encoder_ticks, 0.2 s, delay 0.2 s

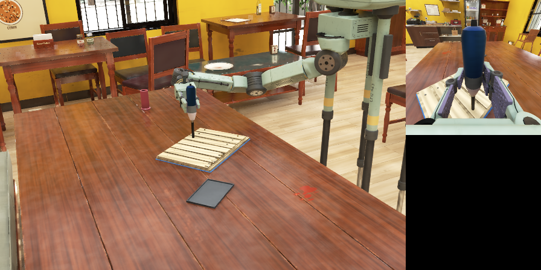R joints 59 65 -59 66 -49 87 -75, 822 -90 152, 19 96 -19, 98 -19 1, 37. Torso joints 608. Base. Camera 1398 1373 690, -36 -85 -39, -91 41 -5
2715,2785,1377,2798,1489,3037,1194,37,608,0,0,2048

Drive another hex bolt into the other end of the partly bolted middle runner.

2715,2789,1376,2799,1489,3037,1200,20,608,0,0,2048
